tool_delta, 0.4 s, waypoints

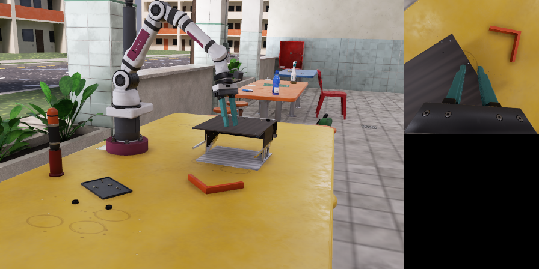R 109 264 1283, 19 94 -28, -86 2 -51, 27. Camera 1193, 1 23 97, 100 -3 0

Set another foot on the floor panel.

R541654530486494530500
